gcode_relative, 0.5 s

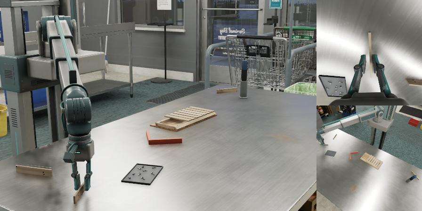R 780 -573 29, 0 -1 -100, -88 -48 0, 17. Base. Camera 1687 -1411 578, -58 78 -25, 81 59 -1

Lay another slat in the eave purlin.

G91 G1 X3.7 Y2.7 Z-3.0
